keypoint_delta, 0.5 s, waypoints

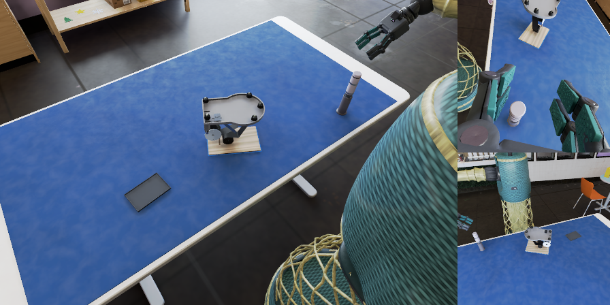R 531 651 1014, -72 65 -24, -31 1 95, 62. Base. Camera 981, 0 79 61, 100 0 0

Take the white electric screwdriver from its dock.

R447483480612573531601573527 B500500500
